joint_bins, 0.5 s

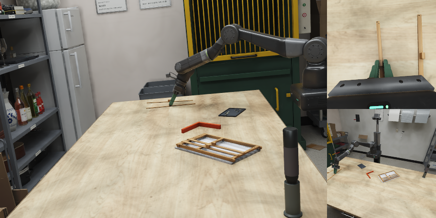R joints 22 82 28 18 43 -36, 828 -331 781, 50 3 -86, 5 -100 -1, 13. Torso joints 479. Base. Camera 593 1990 1312, 12 -96 -24, -99 -10 -11

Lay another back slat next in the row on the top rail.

128 128 127 128 129 128 14 128 128 128 128
